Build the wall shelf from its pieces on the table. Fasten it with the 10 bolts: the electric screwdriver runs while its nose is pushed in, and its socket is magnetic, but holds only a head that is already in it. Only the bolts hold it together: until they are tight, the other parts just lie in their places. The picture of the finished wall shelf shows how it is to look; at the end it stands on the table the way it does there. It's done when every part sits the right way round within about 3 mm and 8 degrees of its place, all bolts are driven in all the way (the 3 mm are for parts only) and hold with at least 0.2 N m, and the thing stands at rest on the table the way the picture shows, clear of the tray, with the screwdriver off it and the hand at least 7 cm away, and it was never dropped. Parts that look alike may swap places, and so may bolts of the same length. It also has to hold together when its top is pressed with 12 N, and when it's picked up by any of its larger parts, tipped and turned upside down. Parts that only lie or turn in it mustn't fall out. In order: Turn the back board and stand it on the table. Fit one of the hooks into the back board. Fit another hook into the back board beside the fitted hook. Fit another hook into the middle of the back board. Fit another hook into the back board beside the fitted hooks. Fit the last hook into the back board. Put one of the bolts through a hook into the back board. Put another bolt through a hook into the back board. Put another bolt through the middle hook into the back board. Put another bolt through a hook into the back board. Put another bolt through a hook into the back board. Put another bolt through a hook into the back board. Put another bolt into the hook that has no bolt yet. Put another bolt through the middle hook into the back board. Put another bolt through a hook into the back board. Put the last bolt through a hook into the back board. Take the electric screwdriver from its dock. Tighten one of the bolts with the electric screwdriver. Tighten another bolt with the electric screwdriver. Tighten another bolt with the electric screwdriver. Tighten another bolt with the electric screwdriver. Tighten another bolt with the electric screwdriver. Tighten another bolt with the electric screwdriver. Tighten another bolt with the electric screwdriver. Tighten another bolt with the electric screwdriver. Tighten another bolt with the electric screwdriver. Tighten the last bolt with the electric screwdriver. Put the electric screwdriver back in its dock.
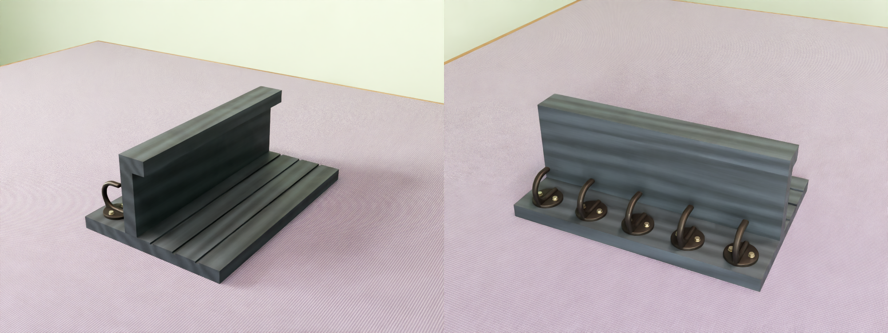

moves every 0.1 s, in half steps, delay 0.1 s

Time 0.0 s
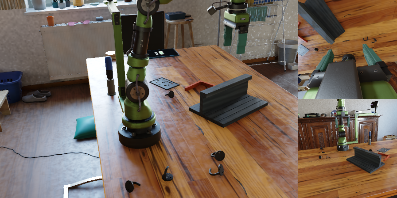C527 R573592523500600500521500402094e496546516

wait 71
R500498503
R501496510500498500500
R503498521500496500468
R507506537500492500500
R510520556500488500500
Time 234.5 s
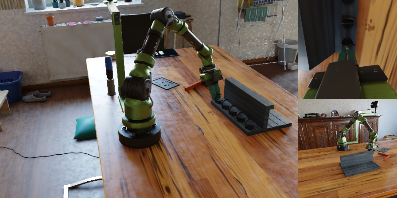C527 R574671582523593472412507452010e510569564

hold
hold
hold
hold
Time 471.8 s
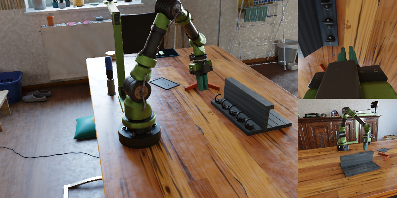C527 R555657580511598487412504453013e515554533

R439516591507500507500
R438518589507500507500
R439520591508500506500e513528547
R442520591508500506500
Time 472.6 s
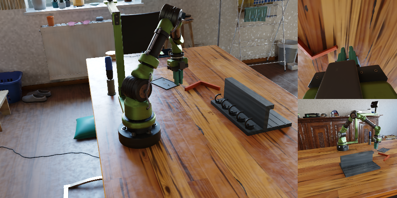C527 R530665618504600496412501453013e518566555

R469538564506500503500
R478532547
R489520529503500503500
R497508514e508512506
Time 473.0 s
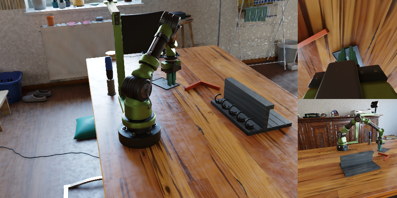C527 R522673632501600499412500453013e517575566

hold
hold
hold
hold
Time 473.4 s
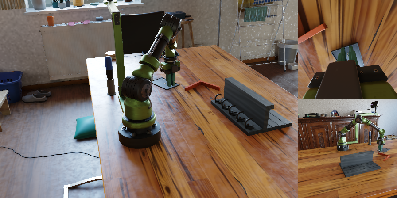C527 R522674634500600500412500453013e518577567

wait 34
R499500501
R497500508
R495500515
R493504520
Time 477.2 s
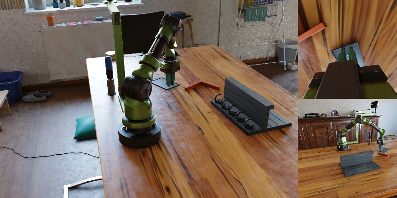C527 R521674635500600500412500453013e518577567

R493506520
R495508513
R498510507
R500508503
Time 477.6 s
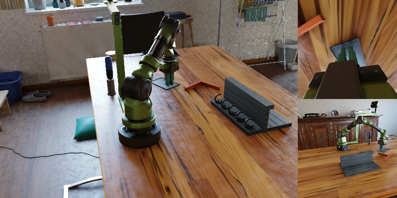C527 R520675638500600500412500453013e517580570

R500506500
hold
hold
R501500501500500500487
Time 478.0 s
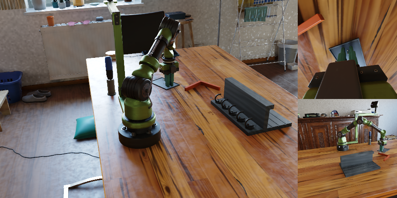C527 R520676638500600500412500453013e517580570

hold
hold
hold
hold
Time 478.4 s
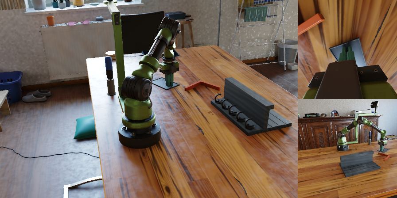C527 R521676638500600500412500453006e517581570

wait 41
R500498500
R499492499
R503482497
R512466489500498500500
R526452479
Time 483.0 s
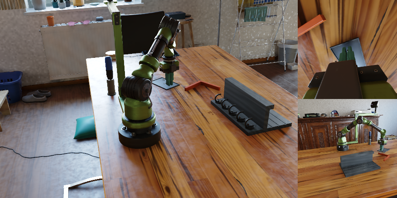C527 R521673638500600500412500452006e517580570

R544446465500496500500
R554446453500494500500
R563450442500492500500e521464443
R571456435499492499500
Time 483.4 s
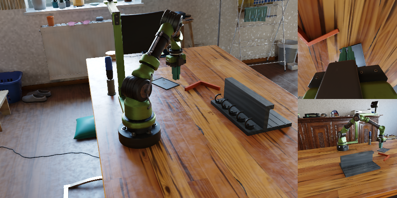C527 R531662630500600501414500449006e519572561

R576458435497494500500
R578460437499494501500
R578464437500492500500
R577466435499492499500
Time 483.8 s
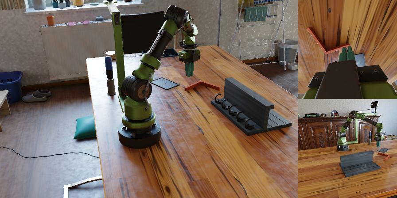C527 R547653616500600500417500445006e523566549

R576468438499494499500
R579468438500494500500
R578472437500494500500e520498460
R579474436499492499500
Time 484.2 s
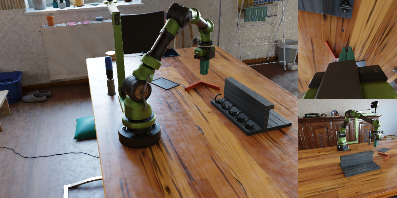C527 R563646602500600500419500441006e525563540

R579478436499492499500
R578482437500494500500
R578492440500494500500
R572504445499494501500
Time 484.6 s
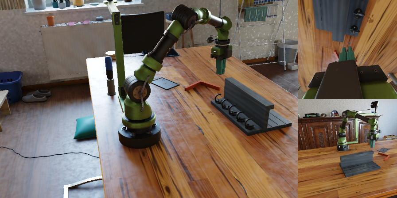C527 R580642589500600500423500437006e529563533

R554514456499496499500
R535522470499496499500
R518522487
R509518495500500500500
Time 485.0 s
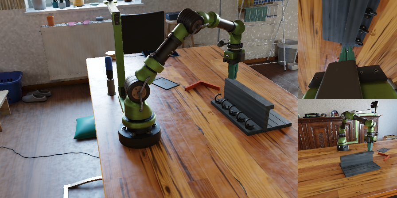C527 R590645581500600499425499434006e534566530

hold
hold
hold
hold
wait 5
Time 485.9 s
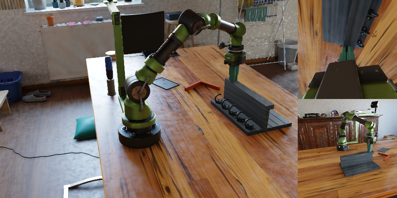C527 R591647580500600499425500434006e535567530

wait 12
R500500500500500500514
R500500500500500500507
hold
hold
hold
hold
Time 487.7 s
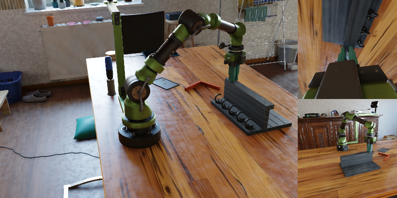C527 R591647580500600499425500434013e535567530

hold
R500496500497502497500
R501490499492502494500
R502482496486504488500
R502478496481506485500
R502480496480508484500
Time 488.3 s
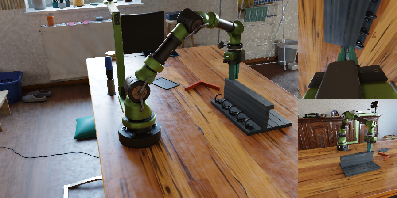C527 R591645580505600494424500435013e533566532

R504482496482508484500
R502490496488504490500
hold
hold
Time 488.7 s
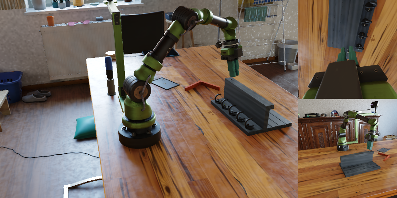C527 R591641579515597481421500439013e530565537

hold
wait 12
R500500500495500494500
R500500500486500488500
R499500501474500480500
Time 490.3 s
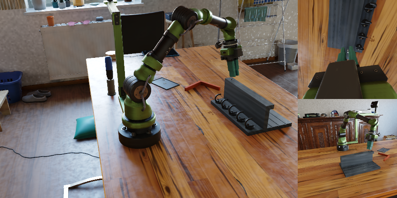C527 R591641579516597479421500439013e529565537

R497498503463498471500
R498498504453498464500
R498498504451498461500e480526567
R498500504455498465500
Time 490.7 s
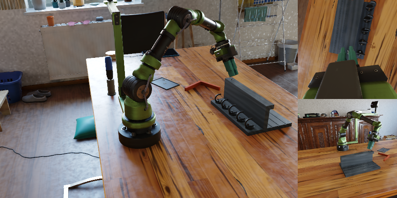C527 R591641579534583457421500438013e525566547

R497504503464498473500
R499510501478498482500
R500516500489500491500
R500516500
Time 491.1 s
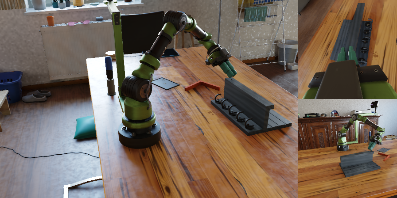C527 R591642580550561438422500437013e522572558

R500514500
hold
R499502499500500500487
hold
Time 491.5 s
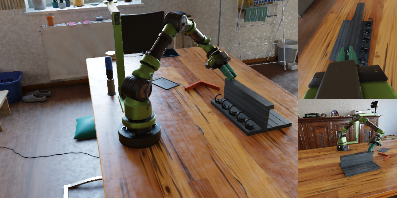C527 R591644580551559437422500437013e523573560

hold
hold
hold
hold
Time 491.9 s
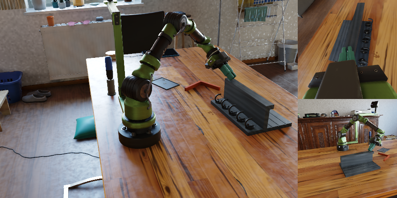C527 R591644580551559437422500437006e523573559

hold
hold
hold
hold
